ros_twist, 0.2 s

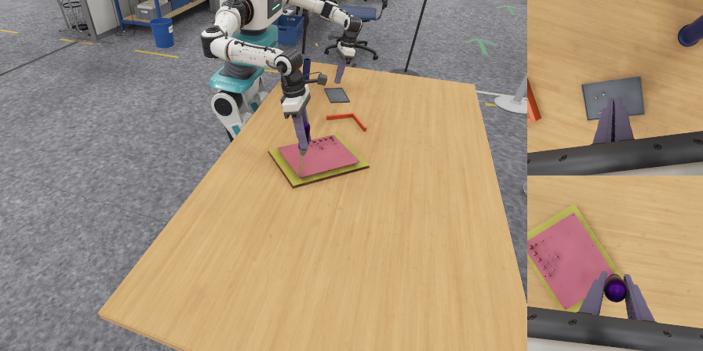R 468 -651 171, 26 1 -96, 0 -100 0, 32. L 455 51 76, -10 -10 -99, -42 91 -5, 2. Base. Camera 647 -1538 783, -26 72 -64, 94 34 0

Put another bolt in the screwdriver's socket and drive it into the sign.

right_twist: {linear: {x: -0.001, y: 0.004, z: -0.004}, angular: {x: 0.00, y: 0.00, z: 0.00}}
right_gripper: {position: 0.000}
left_twist: {linear: {x: 0.013, y: -0.010, z: 0.004}, angular: {x: -0.11, y: 0.18, z: 0.66}}
left_gripper: {position: 0.003}
cmd_vel: {linear: {x: 0.000, y: 0.000}, angular: {z: 0.00}}
